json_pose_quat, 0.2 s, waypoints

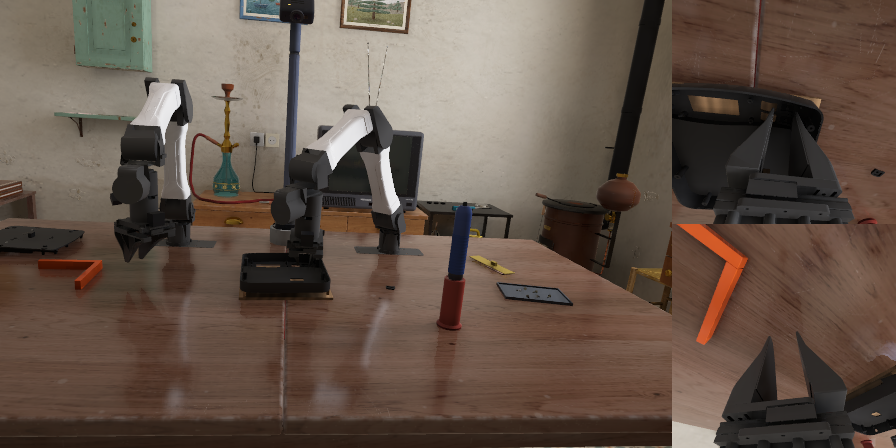R 327 -338 47, 0 1 -100, -78 63 1, 31. L 268 44 28, -16 -1 -99, 2 100 -1, 24. Camera 1360 -9 386, -97 11 -23, 10 99 7
{"right": {"position": [0.327, -0.338, 0.047], "rotation": [0.002, -0.431, 0.902, 0.005], "gripper": 0.031}, "left": {"position": [0.268, 0.044, 0.028], "rotation": [0.080, -0.010, -0.997, 0.005], "gripper": 0.024}}

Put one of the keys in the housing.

{"right": {"position": [0.326, -0.338, 0.046], "rotation": [0.001, -0.432, 0.902, 0.002]}, "left": {"position": [0.268, 0.046, 0.036], "rotation": [0.079, -0.011, -0.997, 0.006], "gripper": 0.025}}
